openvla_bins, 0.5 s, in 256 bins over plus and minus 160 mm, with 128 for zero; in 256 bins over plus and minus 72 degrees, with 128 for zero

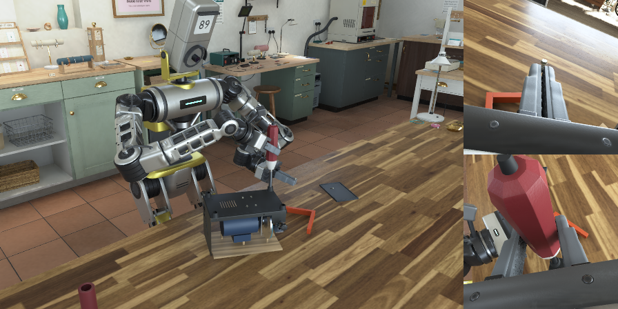R 128 -17 1304, 69 35 63, 55 32 -77, 33. L 209 92 1415, 81 41 -41, -54 26 -80, 2. Base. Camera 1531, 0 -93 -38

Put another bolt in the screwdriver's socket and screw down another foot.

128 128 128 128 128 128 55 133 128 106 128 136 123 10 128 128 128
